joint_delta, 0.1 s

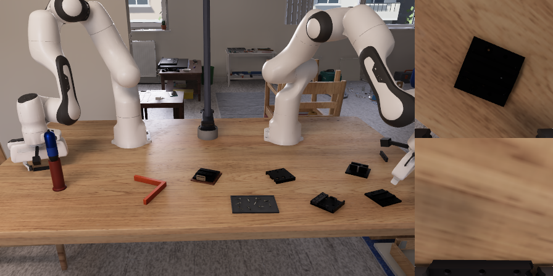R joints -70 23 13 151 -35 9 -40, 316 -664 16, 0 1 -100, 28 -96 -1, 80. L joints -16 36 -9 98 12 66 10, 615 591 109, -25 -22 -94, -66 75 0, 80. Camera 1541 -49 631, -92 3 -38, 3 100 0

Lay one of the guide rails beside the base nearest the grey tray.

R500500500500500500500488
